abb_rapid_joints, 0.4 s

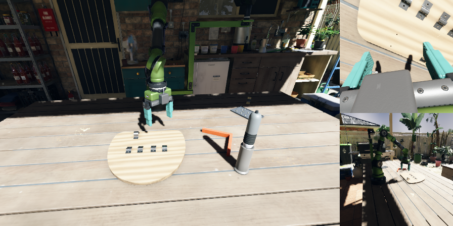R joints -33 15 -33 120 -3 55 -57, 345 21 104, 2 1 -100, 58 -81 1, 93. Camera 906 29 422, -88 5 -47, 7 100 -2
MoveAbsJ [-32.7,14.6,-32.8,120.3,-3.1,54.5,-56.7], vmax, fine, tool0;
g_MoveTo 93.3;

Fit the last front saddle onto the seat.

MoveAbsJ [-38.5,4.9,-23.6,127.6,0.4,48.2,-65.7], vmax, fine, tool0;
g_MoveTo 93.9;
